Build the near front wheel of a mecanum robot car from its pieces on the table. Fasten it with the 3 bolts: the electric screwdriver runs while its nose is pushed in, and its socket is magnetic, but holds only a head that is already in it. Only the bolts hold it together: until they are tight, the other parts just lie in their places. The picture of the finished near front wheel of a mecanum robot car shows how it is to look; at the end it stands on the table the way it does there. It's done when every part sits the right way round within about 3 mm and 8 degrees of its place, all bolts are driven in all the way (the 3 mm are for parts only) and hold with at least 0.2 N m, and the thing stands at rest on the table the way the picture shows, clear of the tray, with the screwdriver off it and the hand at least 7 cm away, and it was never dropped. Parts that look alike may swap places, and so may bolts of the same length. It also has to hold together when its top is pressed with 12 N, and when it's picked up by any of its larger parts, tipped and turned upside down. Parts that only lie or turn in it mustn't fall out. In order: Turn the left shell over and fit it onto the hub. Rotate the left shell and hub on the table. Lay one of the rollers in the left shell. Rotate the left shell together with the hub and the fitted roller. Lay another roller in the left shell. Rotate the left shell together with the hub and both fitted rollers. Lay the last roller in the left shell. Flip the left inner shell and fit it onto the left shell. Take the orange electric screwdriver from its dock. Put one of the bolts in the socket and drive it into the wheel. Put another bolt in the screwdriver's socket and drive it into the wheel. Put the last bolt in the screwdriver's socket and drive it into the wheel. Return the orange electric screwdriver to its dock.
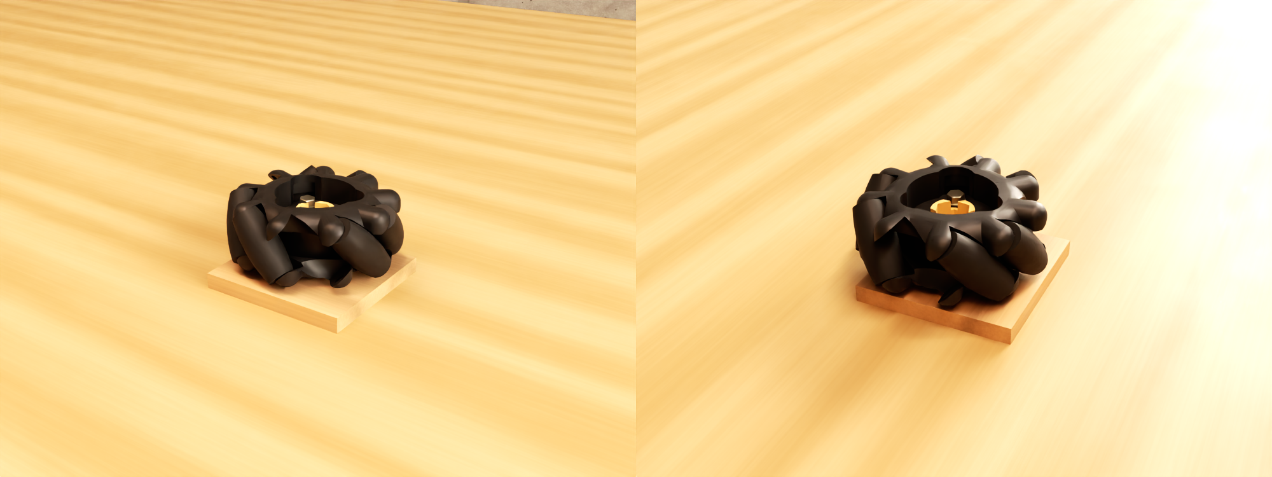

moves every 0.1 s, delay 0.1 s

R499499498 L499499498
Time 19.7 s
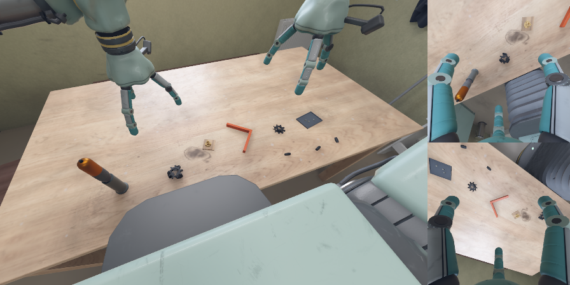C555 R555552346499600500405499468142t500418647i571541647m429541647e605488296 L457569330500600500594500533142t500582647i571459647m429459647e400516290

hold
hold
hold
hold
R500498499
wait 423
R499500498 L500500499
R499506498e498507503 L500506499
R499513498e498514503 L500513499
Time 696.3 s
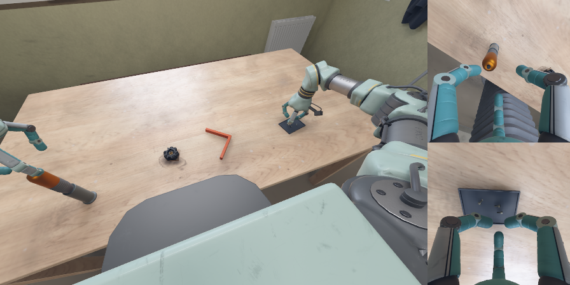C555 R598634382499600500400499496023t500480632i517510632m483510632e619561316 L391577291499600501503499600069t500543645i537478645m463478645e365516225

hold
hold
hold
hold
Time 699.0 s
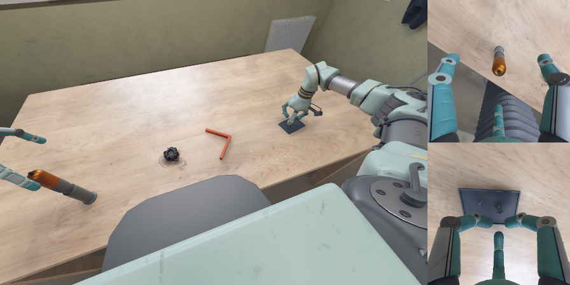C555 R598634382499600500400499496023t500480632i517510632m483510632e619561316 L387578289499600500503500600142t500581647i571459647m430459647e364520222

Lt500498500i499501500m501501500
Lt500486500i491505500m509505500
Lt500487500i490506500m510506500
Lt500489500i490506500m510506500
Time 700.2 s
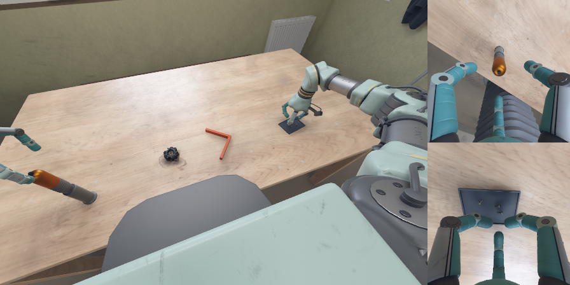C555 R598634382499600500400499496023t500480632i517510632m483510632e619561316 L387578289499600500503500600088t500557647i543475647m457475647e364520222

Lt500492500i496502500m504503500
Lt500492500
Lt500500499i497502499m503502499
Lt500492499i487508497m513508497
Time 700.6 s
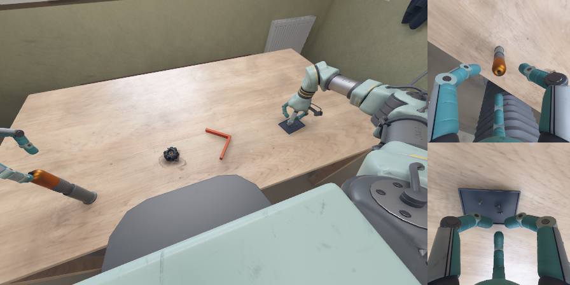C555 R598634382499600500400499496023t500480632i517510632m483510632e619561316 L387578289499600500503500600074t500547647i538478647m462478647e364520222

Lt500483497i477514493m523513493
Lt500478495i474515491m526515491
Lt500502501i509494502m491494502
Li518489505
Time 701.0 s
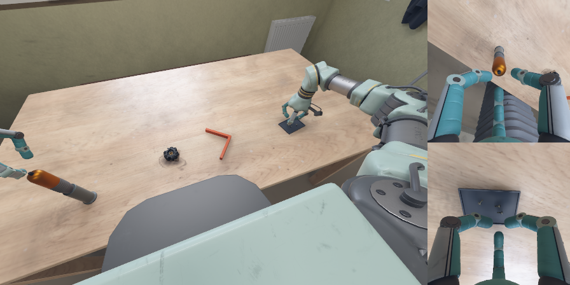C555 R598634382499600500400499496023t500480632i517510632m483510632e619561316 L387578289499600500503500600029t500530643i516491640m484491640e364520222

hold
hold
hold
hold
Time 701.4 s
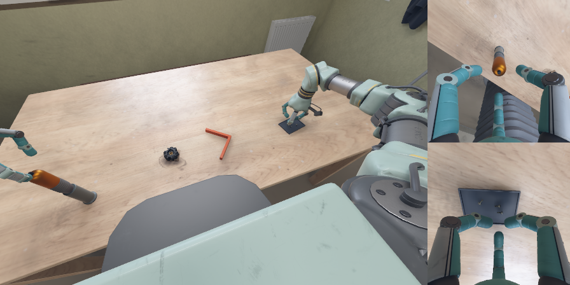C555 R598634382499600500400499496023t500480632i517510632m483510632e619561316 L387578289499600500503500600069t500543647i537479646m463479646e364520222

L500500499
hold
L500501499
L500501499
L500502499
L500502499
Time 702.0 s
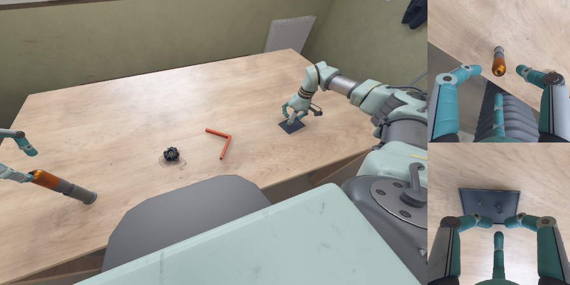C555 R598634382499600500400499496023t500480632i517510632m483510632e619561316 L387578289499600500503500600070t500543647i537479646m463478646e364520222

L500503498
hold
L501503498
L501502499
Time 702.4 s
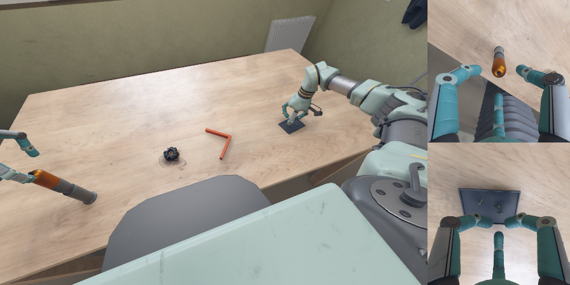C555 R598634382499600500400499496023t500480632i517510632m483510632e619561316 L387579289499600500503500600070t500543647i537479646m463478646e363520222

L501503499500500501500
L500503499
L500505499
L499511499
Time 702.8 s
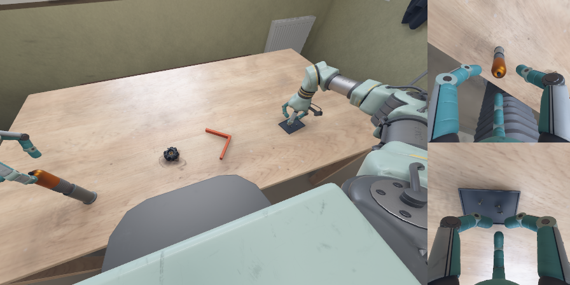C555 R598634382499600500400499496023t500480632i517510632m483510632e619561316 L387581289498600500503500600070t500543647i537479646m463478646e363521223

L499518499
L499526499
L500531499
L500534498
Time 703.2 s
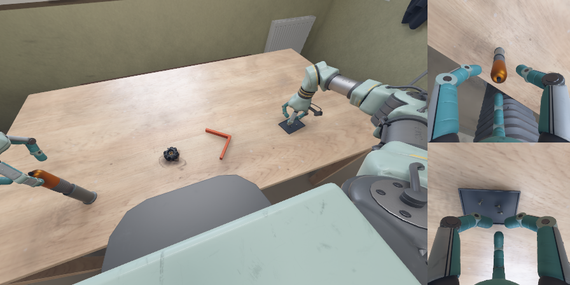C555 R598634382499600500400499496023t500480632i517510632m483510632e619561316 L387586289498600500503500600070t500543647i537479646m463478646e363523223

L500535498
L500535498
L500533499
L499528499
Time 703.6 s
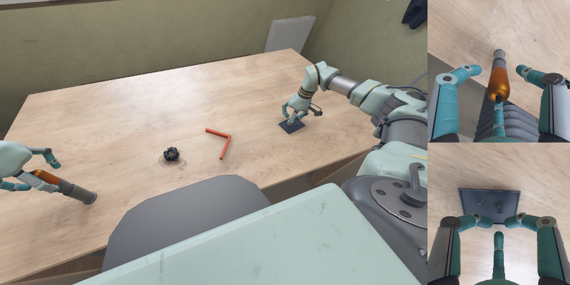C555 R598634382499600500400499496023t500480632i517510632m483510632e619561316 L387598289498600500503501600070t500543647i537479646m463478646e362528224

L500521499
L500513499
hold
L500501499
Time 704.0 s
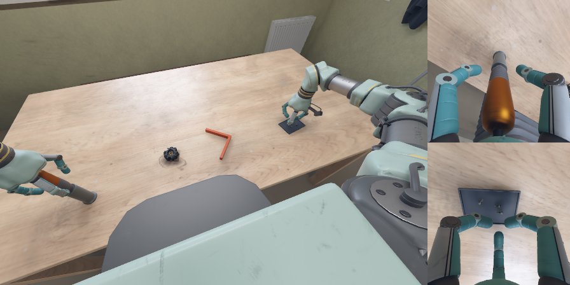C555 R598634382499600500400499496023t500480632i517510632m483510632e619561316 L387606289498600500503500600070t500543647i537479646m463478646e361532226

hold
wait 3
L500500499
L500501499
L500502499
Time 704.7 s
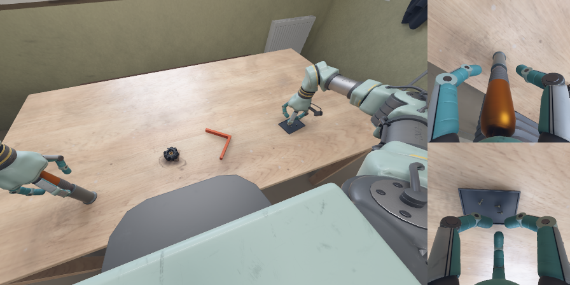C555 R598634382499600500400499496023t500480632i517510632m483510632e619561316 L387607289498600500503500600070t500543647i537479646m463478646e361532226

L500503499
L499503499
L499503499
L500502499e499506501
